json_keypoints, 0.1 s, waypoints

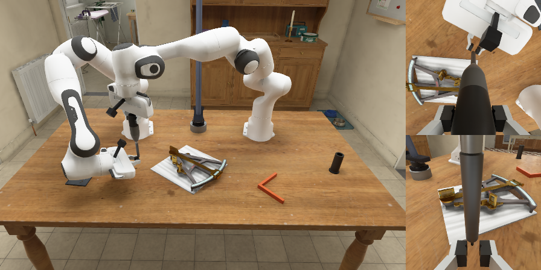R 475 -260 123, -50 85 -18, 86 50 0, 12. L 469 -250 323, 0 -1 -100, -54 -84 0, 37. Camera 1387 28 822, -85 0 -53, -1 100 1
{"right": {"points": [534.2, -361.7, 144.0, 460.7, -267.8, 122.9, 488.7, -251.5, 122.9]}, "left": {"points": [468.9, -249.4, 443.2, 453.5, -274.3, 323.3, 484.7, -226.0, 323.1]}}

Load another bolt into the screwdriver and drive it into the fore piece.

{"right": {"points": [534.8, -361.6, 144.4, 456.6, -270.5, 123.6, 493.2, -248.9, 123.8]}, "left": {"points": [469.8, -249.0, 444.5, 457.0, -269.9, 324.6, 482.8, -230.0, 324.4]}}
